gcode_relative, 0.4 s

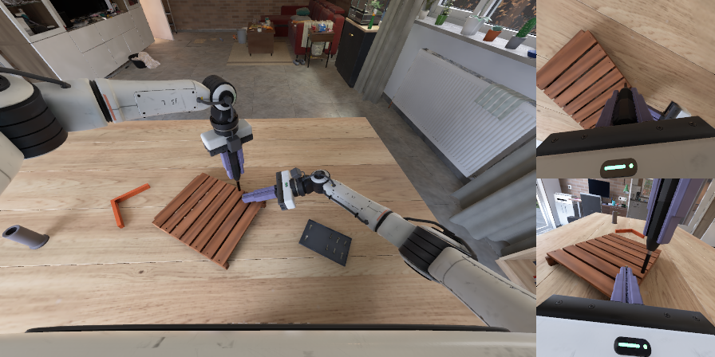R 498 75 51, -2 94 -33, 100 2 0, 2. L 544 107 138, 0 0 -100, 57 -82 0, 29. Base. Head 0 50. Camera 145 -1 578, 64 0 -77, 0 -100 0

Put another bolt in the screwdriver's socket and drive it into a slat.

T1 G91 G1 X0.0 Y0.0 Z0.0 A0.0 B0.0 C0.0 S0.0
T2 G91 G1 X-0.7 Y-1.8 Z20.2 A0.0 B0.0 C0.0 S0.0
